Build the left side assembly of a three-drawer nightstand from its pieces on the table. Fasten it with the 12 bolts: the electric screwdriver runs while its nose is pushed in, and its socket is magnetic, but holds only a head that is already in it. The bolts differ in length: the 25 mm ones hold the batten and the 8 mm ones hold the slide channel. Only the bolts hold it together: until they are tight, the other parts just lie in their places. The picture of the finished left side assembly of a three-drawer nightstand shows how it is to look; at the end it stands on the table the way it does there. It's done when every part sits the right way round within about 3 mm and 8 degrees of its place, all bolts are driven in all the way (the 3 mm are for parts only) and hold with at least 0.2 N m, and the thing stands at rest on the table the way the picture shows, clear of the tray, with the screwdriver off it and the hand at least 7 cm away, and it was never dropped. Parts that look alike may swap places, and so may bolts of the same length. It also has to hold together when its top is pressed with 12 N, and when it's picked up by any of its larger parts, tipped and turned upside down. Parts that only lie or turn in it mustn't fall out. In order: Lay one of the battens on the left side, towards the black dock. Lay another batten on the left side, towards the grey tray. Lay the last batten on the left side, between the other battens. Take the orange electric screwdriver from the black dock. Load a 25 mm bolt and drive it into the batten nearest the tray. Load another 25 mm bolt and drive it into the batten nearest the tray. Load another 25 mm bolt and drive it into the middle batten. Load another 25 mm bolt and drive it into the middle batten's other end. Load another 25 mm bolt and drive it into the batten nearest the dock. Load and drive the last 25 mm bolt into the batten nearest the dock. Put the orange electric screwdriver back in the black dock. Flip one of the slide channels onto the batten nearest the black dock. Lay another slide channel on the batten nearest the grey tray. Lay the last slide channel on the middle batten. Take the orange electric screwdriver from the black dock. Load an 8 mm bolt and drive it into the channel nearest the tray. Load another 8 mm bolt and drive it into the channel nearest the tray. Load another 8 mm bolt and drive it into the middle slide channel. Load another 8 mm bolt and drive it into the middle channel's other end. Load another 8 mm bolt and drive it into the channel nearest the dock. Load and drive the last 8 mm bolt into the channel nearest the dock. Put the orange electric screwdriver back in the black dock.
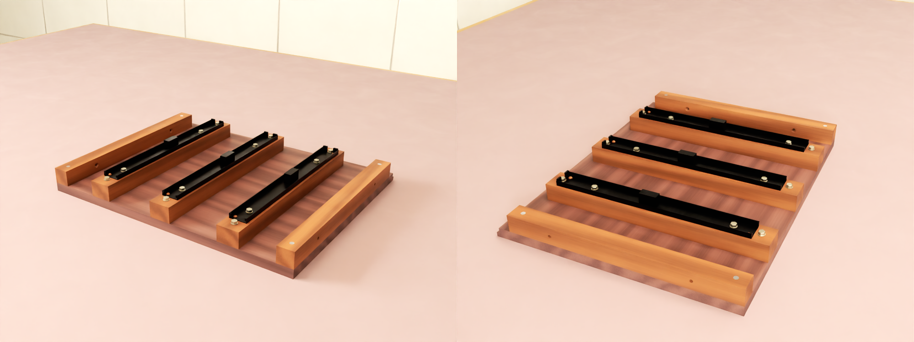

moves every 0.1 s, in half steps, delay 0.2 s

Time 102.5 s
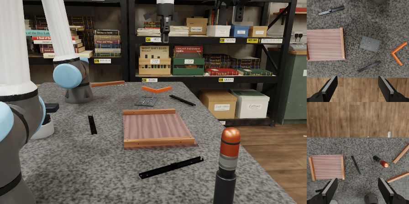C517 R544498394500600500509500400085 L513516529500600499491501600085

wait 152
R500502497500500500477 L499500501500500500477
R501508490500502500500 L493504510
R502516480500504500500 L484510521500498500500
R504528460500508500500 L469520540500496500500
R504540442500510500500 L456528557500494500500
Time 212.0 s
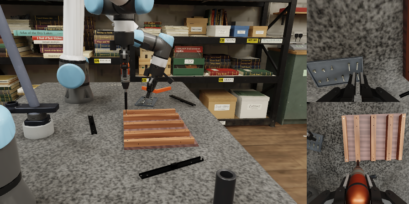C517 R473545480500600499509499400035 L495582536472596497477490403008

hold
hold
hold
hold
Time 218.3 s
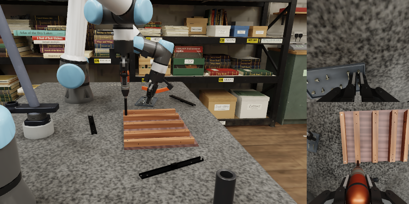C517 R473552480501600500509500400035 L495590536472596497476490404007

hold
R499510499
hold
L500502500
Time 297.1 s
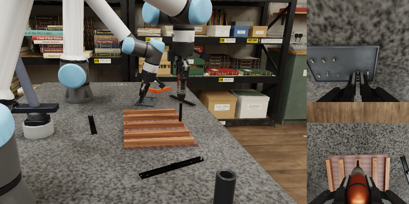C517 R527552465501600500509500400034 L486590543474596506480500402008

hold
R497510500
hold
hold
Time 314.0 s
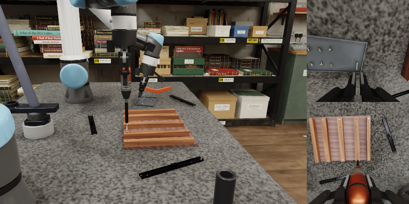C517 R478542438500600500509500400035 L485582538473596491496490401008

R499502501
R499508501
R499510501
R499508501
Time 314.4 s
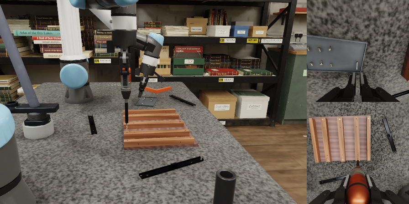C517 R478543438500600500509500400035 L485582538473596491496490401008

R500506500
R500504500
R500502500
R500502500
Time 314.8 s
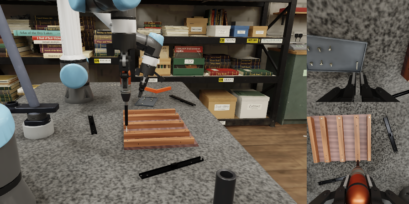C517 R478545438500600500509500400035 L485582538473596491496490401008

hold
R500500500
hold
hold
hold
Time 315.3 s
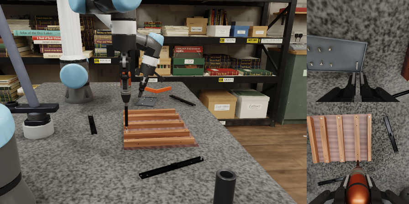C517 R478546438500600500509500400035 L485582538473596491496490401008

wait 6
R500500500
R500504500
R500508500
R500508500
R500508500
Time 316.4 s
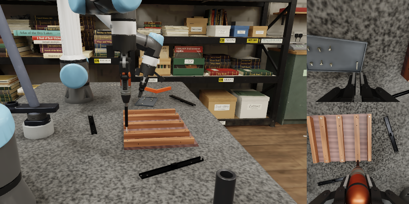C517 R478546438500600500509500400035 L485582538473596491496490401008

R500508500
R500508500
R500508500
R500508500
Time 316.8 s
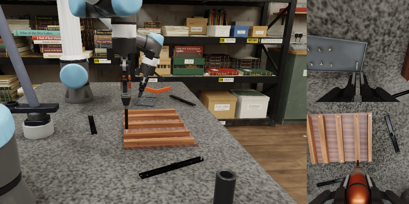C517 R478548438500600500509500400035 L485582538473596491496490401008

R500508500
R500510500
hold
hold
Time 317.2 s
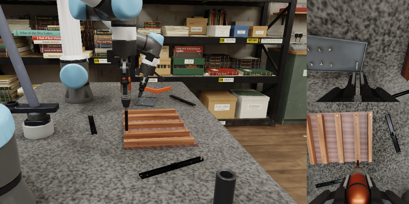C517 R478550438500600500509500400035 L485582538473596491496490401008

R499506499
hold
hold
hold
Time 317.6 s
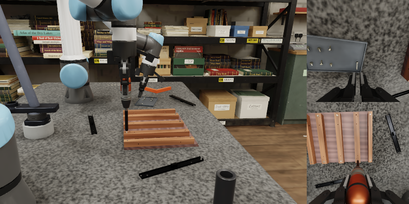C517 R478550438500600499509499400035 L485582538473596491496490401008

R499508499
hold
hold
hold
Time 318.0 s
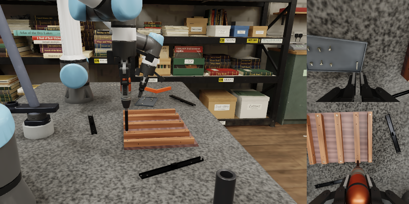C517 R478550438500600499509499400035 L485582538473596491496490401008

hold
R499508499
hold
R499508499
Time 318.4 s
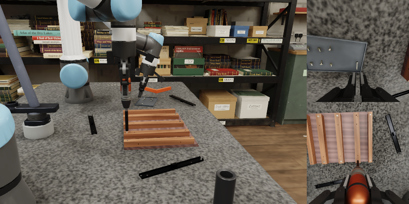C517 R478551438501600500509500400034 L485582538473596491496490401008

hold
R499508499
hold
R499510499
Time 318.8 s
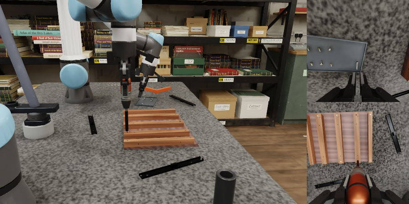C517 R478551438501600500509500400034 L485582538473596491496490401008

hold
hold
hold
hold
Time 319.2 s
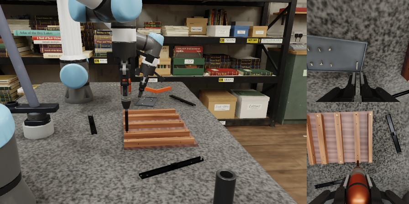C517 R478551438500600500509500400034 L485582538473596491496490401008

hold
hold
hold
hold
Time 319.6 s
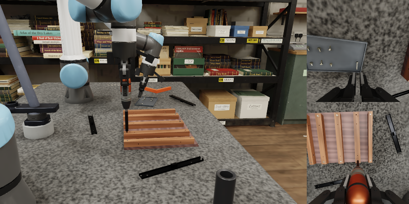C517 R478551438501600500509500400034 L485582538473596491496490401008

R499510499
hold
L500504500
L501514499
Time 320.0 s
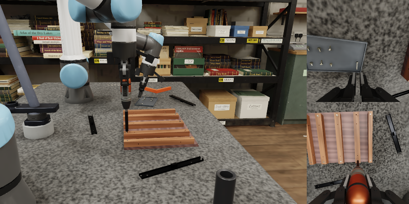C517 R478551438501600500509500400034 L485582538473596491496490401008

L503524500
L501530501500502503500
L501528501
L500522500500500500500
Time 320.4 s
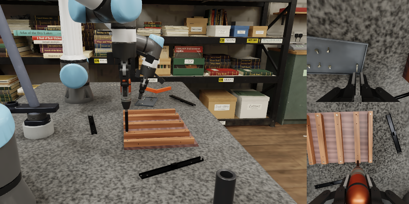C517 R478551438501600500509500400034 L485585538473596491496489401008

L500514500
hold
hold
hold
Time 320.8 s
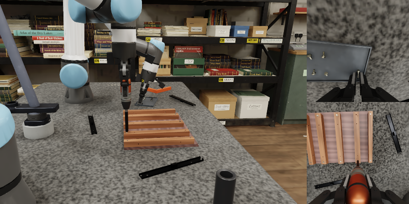C517 R478551438501600500509500400034 L485590538472596491496490401007

R499508499 L501502499500500500495
hold
L499502499500500500495
R500508500
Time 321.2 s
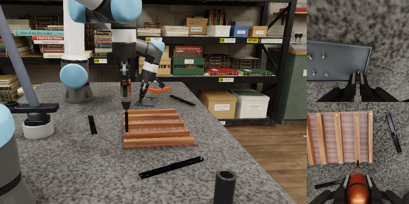C517 R478551438501600500509500400034 L485590538472596491496490401005

hold
hold
R499508499
hold
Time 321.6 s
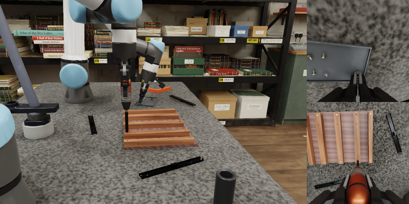C517 R478552438500600500509500400034 L485590538472596491496490401002

hold
R499508499
hold
hold
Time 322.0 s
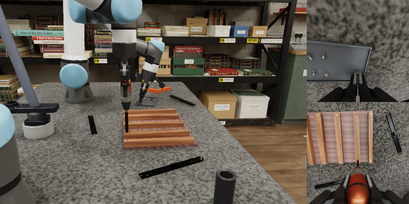C517 R478552438500600500509500400034 L485590538472596491496490401002

R499508499
hold
hold
hold
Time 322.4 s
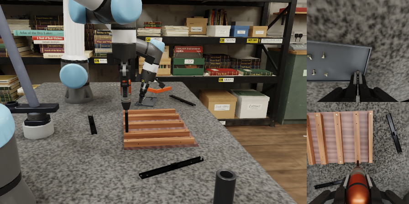C517 R478552438501600500509500400034 L485590538472596491496490401002

R500508500
hold
R499508499
hold
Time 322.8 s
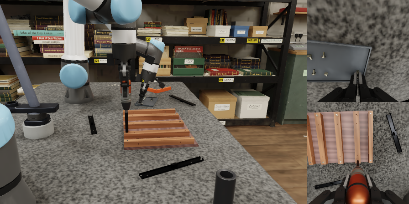C517 R478552438500600500509500400034 L485590538472596491496490401002

hold
hold
R500508500
hold
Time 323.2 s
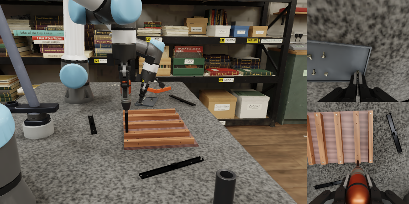C517 R478552438501600500509500400034 L485590538472596491496490401002

R497508500
hold
R499508499
hold
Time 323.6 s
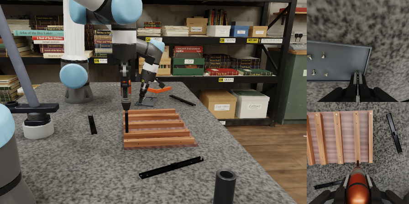C517 R478552438500600500509500400034 L485590538472596491496490401002

hold
R499506499499498501500 L500498500
R500500500499492501500 L500488500
R500486500500492500500 L500474500
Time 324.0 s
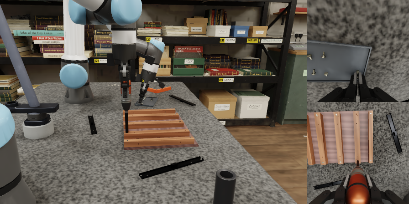C517 R478552438501600500509500400035 L485590538472596491496490401002

R500466500500496500500 L500460500
R500458500 L500458500
R500472500 L500468500
L500482500
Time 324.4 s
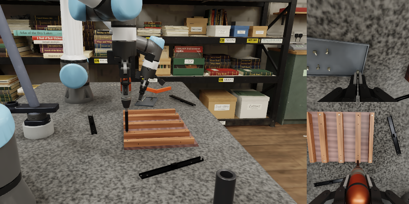C517 R478549438500600500513500401035 L485584538472596491496490401002

hold
hold
hold
hold
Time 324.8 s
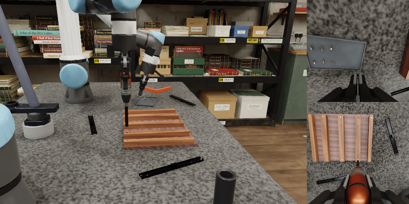C517 R478546438500600500513500401035 L485580538472596491496490401002

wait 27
R500494503 L501498499497502500500
R502486504 L504494498492508500500
R506474514 L508490497483520501500
R516462536 L517482494472534501500
R525454558 L521476489460544499500
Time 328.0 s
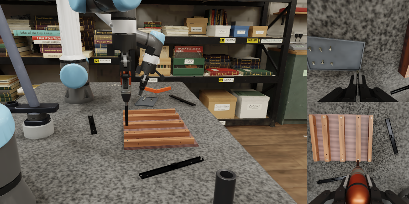C517 R478545439500600500513499401035 L485579538472595489493487401002

R533452573499502501500 L525472487452550497500
R536456582 L528470487446554494500
R538468586501502501500 L531472487443554491500
R538480592503502500500 L532476486443554489500
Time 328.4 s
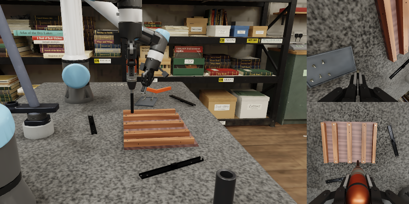C517 R483535450500600499513499401035 L490574536468591474464463415002

R540490593 L536482484441552484500
R540494593 L539488484440548480500
R541496591501502499500 L540494483438546479500
R538494592 L540496483438544476500
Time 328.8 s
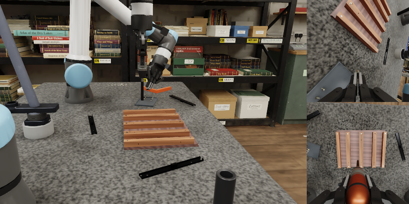C517 R491531469500600499512499401035 L497569533462580453431441457002

R537494593501502501500 L540496483436540472500
R537494593 L540496483438536468500
R538496592 L542496484436532466500
R538496583501502499500 L540496480437530465500
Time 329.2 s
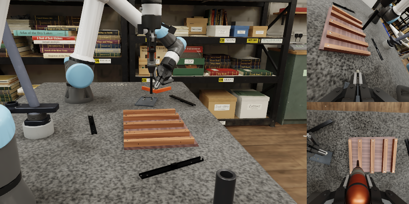C517 R499530490500600499510499401035 L505568529457562435414449508002

R532496569 L534502474437526465500
R524496554 L521506465448520469500
R516496536 L498514458468510482500
R509496519 L484516455
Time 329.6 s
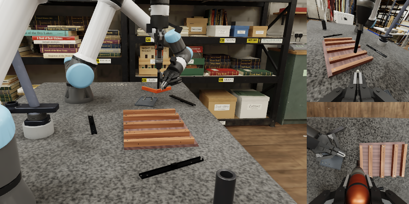C517 R507529508500600499509499400035 L514567525454542422411486544002

R503498508 L483514468496500499500
L489508482
hold
R501496499
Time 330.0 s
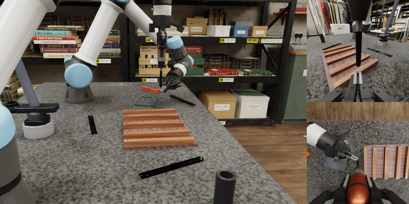C517 R509529513500600499509499400035 L512570516454534418413500549002

hold
hold
hold
hold
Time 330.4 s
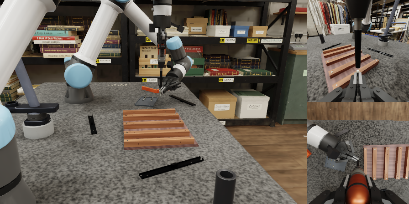C517 R509529513500600499509499400035 L511570516454534418413500549002

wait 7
R500502500
R500508500
R500512500
R500510500
R500508500
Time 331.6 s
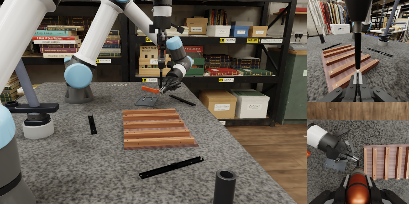C517 R509530513500600499509499400035 L511570516454534418413500549002

R500508500
R500504500500490500500
R500500500500474500500
R500500500500466500500 L500498500
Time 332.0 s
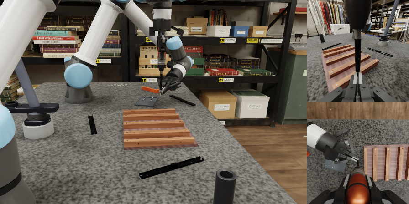C517 R509532513500600499510499401035 L511570516454534418413500549002

R500500500500464500500
R500502500500462500500
R500502500500462500500
R500500500500464500500 L501498499500500500500
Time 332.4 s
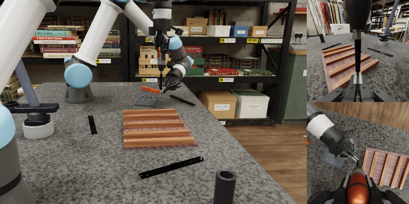C517 R509532513500600499531499405035 L511570516454534418413500549002

R500500500500464500500
R500500500500464500500 L500498500
R500502500501462501500
R500502500501462501500
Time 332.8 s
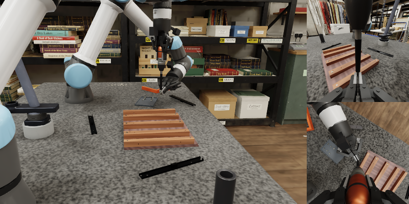C517 R509532513500600499559499419035 L511570515454535418413500549002

R500500500500464500500
R500500500500464500500
R500500500500464500500
R500500500501464501500
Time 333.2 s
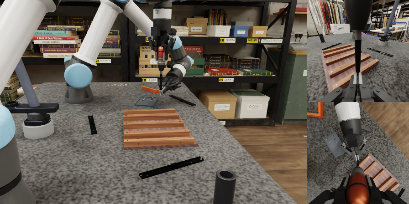C517 R509532513500600499579499439035 L511570515454535418413500549002

R500498500501464501500
R500498500500482500500
R500498500500508500500
R500498500500516500500
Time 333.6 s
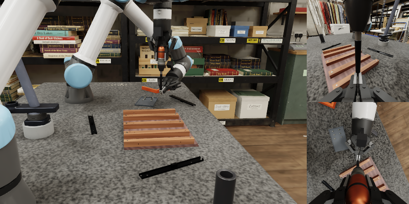C517 R509532513500600499592499462035 L511570515454534418413500549002

hold
R500498500500502500500
hold
hold
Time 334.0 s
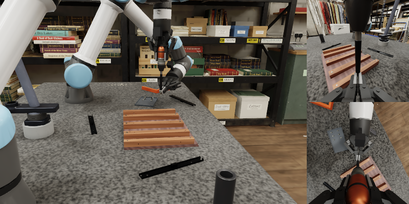C517 R509532513500600499589499455035 L511570515454534418413500549002

hold
R500500500
hold
R500498500
R500494500
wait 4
